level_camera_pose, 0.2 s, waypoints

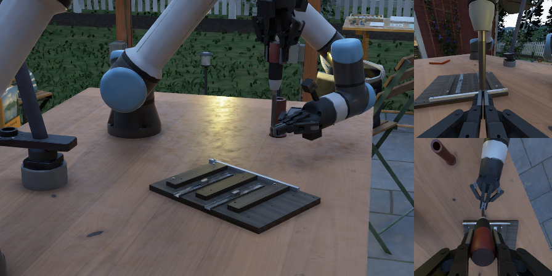R 158 282 1484, 0 100 0, 72 0 -69, 31. L 175 467 1498, -81 13 -58, -58 0 81, 2. Camera 1324, 0 31 95, 100 0 0
R539570621500600500572500431031 L544617625419513442442500581002

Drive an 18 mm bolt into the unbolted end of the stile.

R539572621500600500572500431010 L544617625419513442442500581000
